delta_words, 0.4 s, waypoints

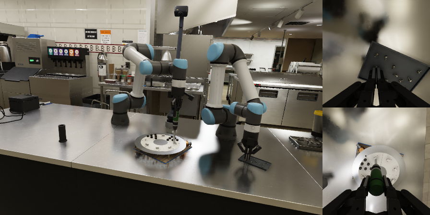R 100 297 1069, -2 100 -1, -42 -1 -91, 30. L 508 504 986, 0 100 -2, 94 -1 -34, 2. Camera 532, 1 25 97, 100 -5 0

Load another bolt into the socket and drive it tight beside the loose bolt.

R down 2 close 30 L up 6 tipaway 0 close 2
